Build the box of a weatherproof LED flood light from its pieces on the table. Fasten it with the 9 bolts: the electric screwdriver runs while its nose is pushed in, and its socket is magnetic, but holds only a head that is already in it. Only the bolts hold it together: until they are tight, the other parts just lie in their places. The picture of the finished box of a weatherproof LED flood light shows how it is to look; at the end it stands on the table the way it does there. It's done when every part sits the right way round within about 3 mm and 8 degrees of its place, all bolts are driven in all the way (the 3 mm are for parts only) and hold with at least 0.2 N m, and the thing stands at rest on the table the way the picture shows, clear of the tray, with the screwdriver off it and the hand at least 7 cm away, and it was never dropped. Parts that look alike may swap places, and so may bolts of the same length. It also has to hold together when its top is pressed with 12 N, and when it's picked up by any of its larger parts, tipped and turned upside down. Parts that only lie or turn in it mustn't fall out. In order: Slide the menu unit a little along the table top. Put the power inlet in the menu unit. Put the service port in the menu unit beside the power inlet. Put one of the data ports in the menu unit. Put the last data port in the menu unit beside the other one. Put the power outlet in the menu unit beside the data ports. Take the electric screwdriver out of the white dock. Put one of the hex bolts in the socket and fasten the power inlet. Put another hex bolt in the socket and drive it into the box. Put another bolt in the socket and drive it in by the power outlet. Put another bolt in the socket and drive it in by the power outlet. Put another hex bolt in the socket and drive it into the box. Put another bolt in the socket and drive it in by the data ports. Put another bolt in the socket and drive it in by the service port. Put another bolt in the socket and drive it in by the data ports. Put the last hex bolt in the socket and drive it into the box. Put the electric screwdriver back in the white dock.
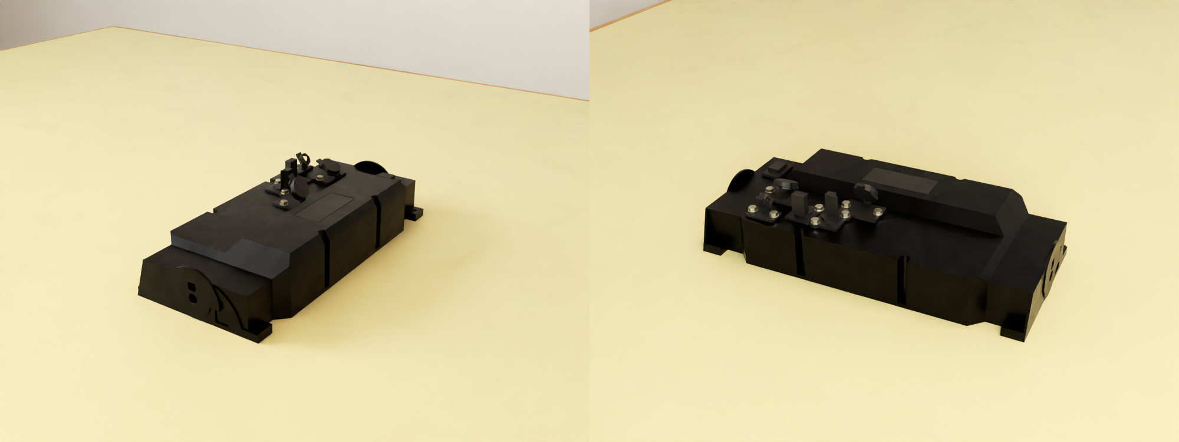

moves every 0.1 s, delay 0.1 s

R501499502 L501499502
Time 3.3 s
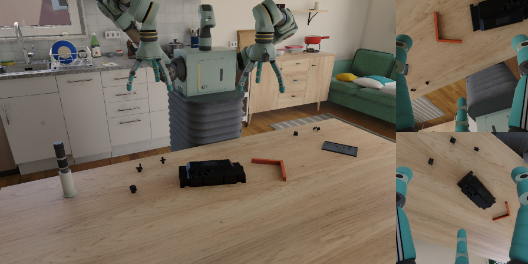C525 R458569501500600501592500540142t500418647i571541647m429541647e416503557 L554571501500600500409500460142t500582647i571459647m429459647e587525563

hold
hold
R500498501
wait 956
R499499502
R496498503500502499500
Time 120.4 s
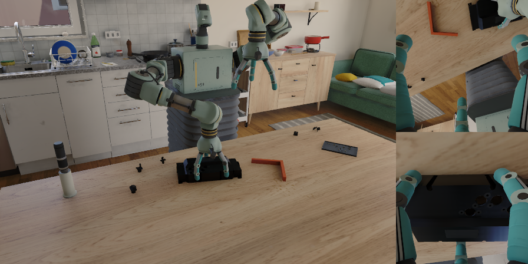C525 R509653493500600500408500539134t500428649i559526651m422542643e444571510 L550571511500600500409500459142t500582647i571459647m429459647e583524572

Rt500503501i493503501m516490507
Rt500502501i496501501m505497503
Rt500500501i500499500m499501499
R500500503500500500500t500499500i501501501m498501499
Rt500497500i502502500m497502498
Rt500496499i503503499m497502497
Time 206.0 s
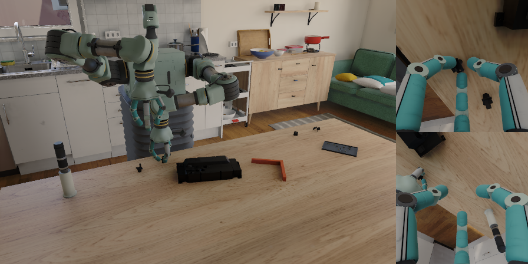C525 R456596475500600500421500439047t500468647i527516647m473516647e388534493 L461654519499600500555501417020t500517647i517491646m485491647e528581533

Li495502500
Lt500498499i496502498m502501499
Lt500496498i492504496m505503497
hold
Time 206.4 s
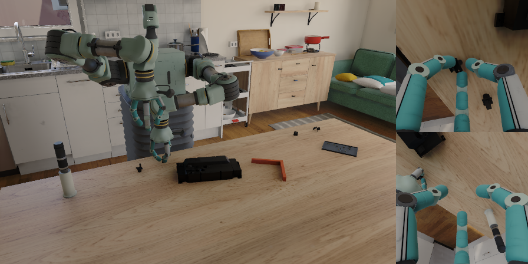C525 R457596475500600500421500439047t500468647i527516647m473516647e388534493 L461654519499600500555501417017t500515647i517490648m487493647e528581533

Lm506502497
Lt500499499i493503497
Lm505501498
hold
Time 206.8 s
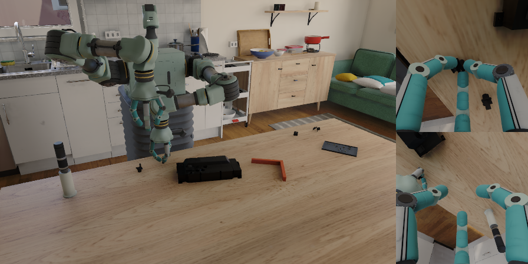C525 R456596475500600500421500439047t500468647i527516647m473516647e388534493 L461655519499600500555501417012t500511645i516493646m488495645e528581533

hold
hold
hold
hold
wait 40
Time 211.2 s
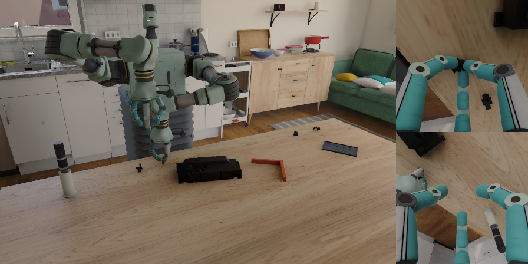C525 R456596475500600500421500439047t500468647i527516647m473516647e388534493 L461655519499600500555500417012t500511644i515493646m488495645e528581533

hold
Li494501498m504500499
L500501502m505500498
hold
L500501501
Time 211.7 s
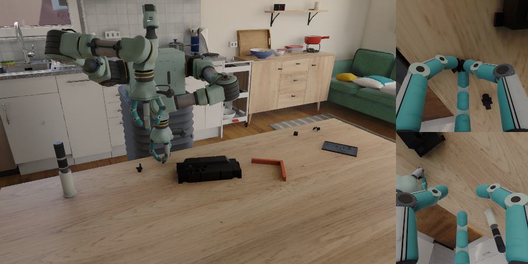C525 R456596475500600500421500439047t500468647i527516647m473516647e388534493 L461655519499600500555501417012t500511644i516493646m488496645e528581533

hold
hold
L500498501i493502497
L500495501
